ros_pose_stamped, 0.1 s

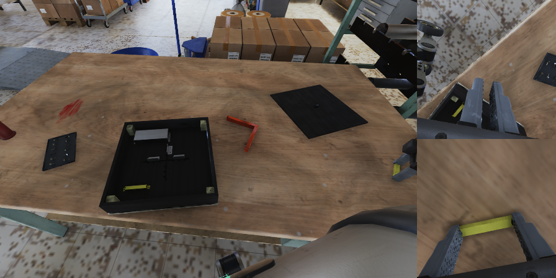R 180 -709 776, 0 0 -100, -54 84 0, 63. L 399 330 1016, -1 1 -100, 98 19 0, 10. Base. Head -20 50. Camera 113 -26 1278, 61 -21 -77, -33 -94 0
right_pose: {position: {x: 0.1796, y: -0.7090, z: 0.7755}, orientation: {x: 0.280, y: -0.960, z: 0.000, w: 0.001}}
right_gripper: {position: 0.0625}
left_pose: {position: {x: 0.3992, y: 0.3304, z: 1.0158}, orientation: {x: -0.637, y: -0.771, z: -0.003, w: 0.007}}
left_gripper: {position: 0.0104}
base: {forward: 0.0000, left: 0.0000, turn_left: 0.000}
head: {pan: -0.340, tilt: 0.871}

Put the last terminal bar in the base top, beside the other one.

right_pose: {position: {x: 0.1798, y: -0.7084, z: 0.7915}, orientation: {x: 0.280, y: -0.960, z: 0.000, w: 0.000}}
right_gripper: {position: 0.0505}
left_pose: {position: {x: 0.3991, y: 0.3307, z: 1.0156}, orientation: {x: -0.637, y: -0.771, z: -0.003, w: 0.007}}
